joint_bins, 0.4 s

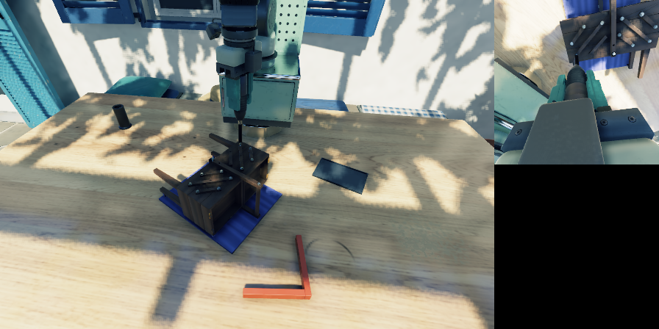R joints 12 12 14 136 -5 32 -54, 314 -22 252, 0 0 -100, 87 -49 0, 32. Camera 816 61 502, -74 -9 -66, -14 99 1

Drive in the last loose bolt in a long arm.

127 131 127 129 127 125 130 0
